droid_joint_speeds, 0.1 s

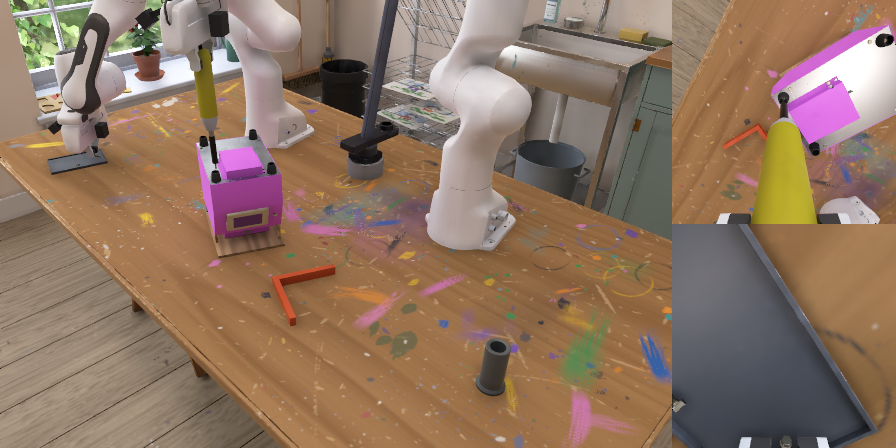R joints 11 35 -33 132 46 25 -193, 505 -592 26, 0 0 -100, -74 -68 0, 13. L joints 20 -6 13 111 1 75 -23, 502 66 429, 0 1 -100, -83 -56 -1, 34. Camera 1031 974 735, -58 -61 -54, -73 69 0

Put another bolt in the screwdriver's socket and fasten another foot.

[-0.05, 0.04, 0.05, -0.01, 0.04, -0.03, -0.04, 0.84, 0.00, 0.00, 0.00, 0.00, 0.00, 0.00, 0.00, 1.00]
